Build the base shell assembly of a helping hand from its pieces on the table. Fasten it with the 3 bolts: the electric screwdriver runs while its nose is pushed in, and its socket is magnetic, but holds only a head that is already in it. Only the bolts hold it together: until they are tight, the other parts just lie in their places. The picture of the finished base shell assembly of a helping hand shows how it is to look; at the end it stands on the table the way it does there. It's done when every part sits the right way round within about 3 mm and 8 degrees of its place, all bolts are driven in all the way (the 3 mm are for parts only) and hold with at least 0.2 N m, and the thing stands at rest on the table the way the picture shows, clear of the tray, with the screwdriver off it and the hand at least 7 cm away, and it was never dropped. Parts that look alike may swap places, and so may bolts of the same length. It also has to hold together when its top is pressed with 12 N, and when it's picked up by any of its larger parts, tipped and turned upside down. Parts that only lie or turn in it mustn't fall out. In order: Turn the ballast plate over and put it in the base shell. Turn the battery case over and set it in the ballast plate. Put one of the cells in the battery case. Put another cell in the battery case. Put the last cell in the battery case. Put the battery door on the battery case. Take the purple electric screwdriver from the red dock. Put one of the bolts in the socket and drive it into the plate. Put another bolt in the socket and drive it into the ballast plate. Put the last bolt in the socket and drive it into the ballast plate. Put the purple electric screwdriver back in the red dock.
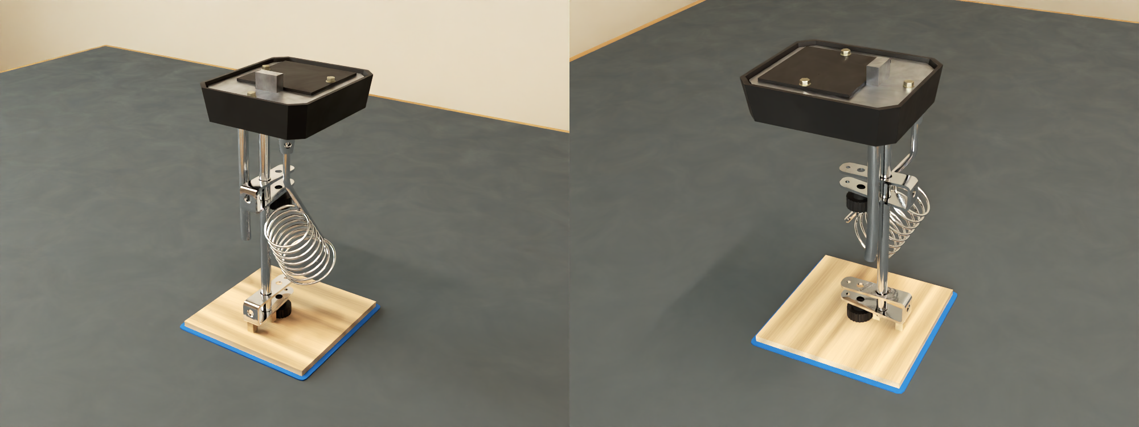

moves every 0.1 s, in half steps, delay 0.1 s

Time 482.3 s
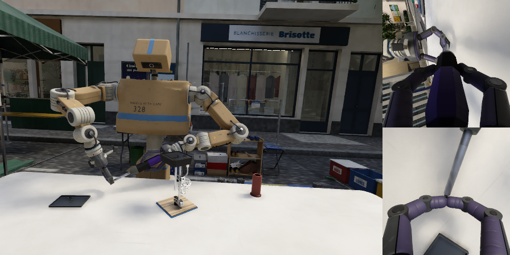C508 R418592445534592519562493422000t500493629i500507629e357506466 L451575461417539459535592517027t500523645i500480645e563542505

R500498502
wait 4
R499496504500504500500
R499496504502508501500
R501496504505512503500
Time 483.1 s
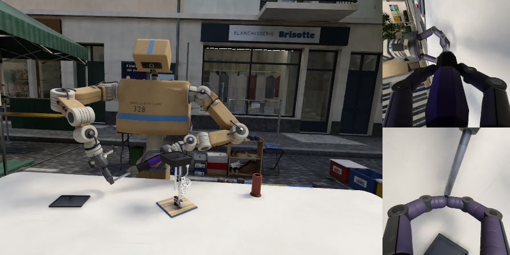C508 R419592445534592518561493421000t500493629i500507629e357506466 L451575461417539459535592517027t500523645i500480645e563542505

R501496506507518502500
R501496506507522504500
R500496506507522504500
R499498504507518502500
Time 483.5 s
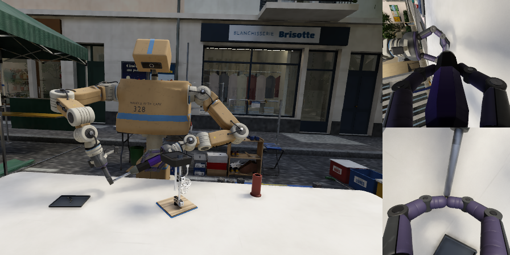C508 R419592445534592519551499414000t500493629i500507629e357507466 L452575461417539460535592517027t500523645i500480645e564542505

R499498504505514503500
R499496504502508501500
hold
hold
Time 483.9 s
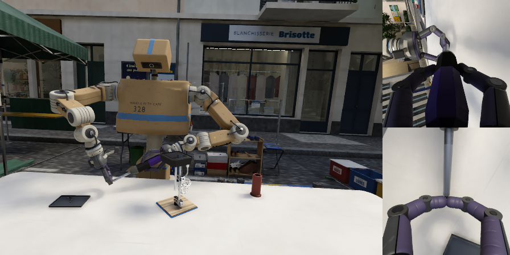C508 R419592445534592519542503409000t500493629i500507629e357508466 L451575461417539460535592517027t500523645i500480645e564542505

hold
Re507526504
hold
hold
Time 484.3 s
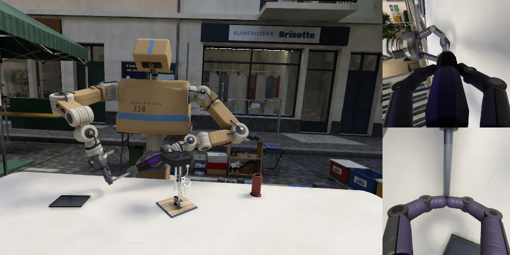C508 R419592446535592519541503409000t500493629i500507629e357510467 L452575461417539460535592517027t500523645i500480645e564542505

R501498504 L499496502488504495500
L499496502475512490500
L499496502454520481500
L499496502433530472500
